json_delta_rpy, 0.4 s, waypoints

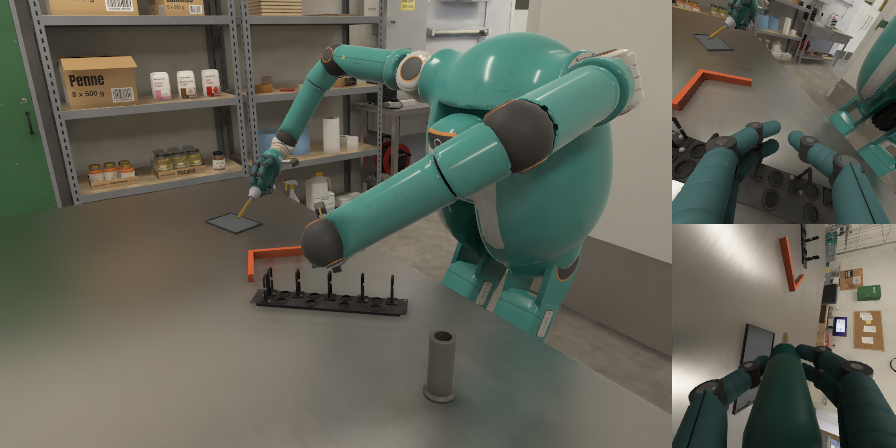R 374 -548 855, 69 59 -41, 31 27 91, 26, tips 0 -23 145, 12 20 146, -12 21 146. L 438 -9 864, -53 -71 -47, -85 48 23, 8, tips 0 13 146, 12 -12 147, -12 -13 147. Base. Camera 889 732 1259, -48 -80 -36, -85 52 -2

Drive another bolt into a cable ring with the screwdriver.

{"right": {"position": {"x": 7.6, "y": 123.3, "z": 27.7}, "rotation": {"roll": 3.6, "pitch": -3.4, "yaw": 23.9}, "grip": 0.09, "thumb": {"thumb_x": 0.0, "thumb_y": 28.7, "thumb_z": -13.8}, "index": {"index_x": 0.0, "index_y": -19.2, "index_z": -7.0}, "middle": {"middle_x": 0.0, "middle_y": -19.4, "middle_z": -6.4}}, "left": {"position": {"x": 0.0, "y": 0.2, "z": 0.0}, "thumb": {"thumb_x": 0.0, "thumb_y": 0.1, "thumb_z": 0.0}, "index": {"index_x": 0.0, "index_y": -0.1, "index_z": 0.3}, "middle": {"middle_x": 0.0, "middle_y": 0.1, "middle_z": 0.1}}, "base": {"forward": 0.0, "left": 0.1, "turn_left": 0.0}}
